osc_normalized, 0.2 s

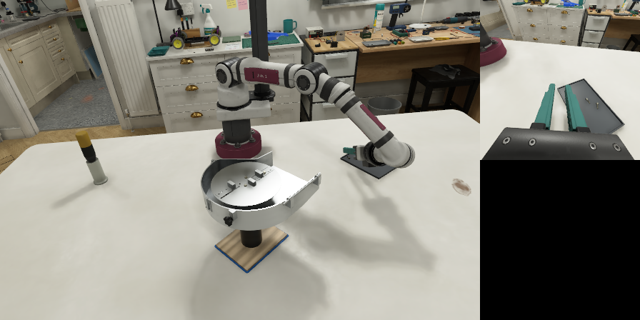R 169 357 66, -87 -13 -48, -12 99 -6, 20. Camera 993 50 613, -83 -4 -56, 1 100 -9

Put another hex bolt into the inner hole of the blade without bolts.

[-0.143, 0.059, -0.117, 0.043, 0.139, 0.023, 0.51]
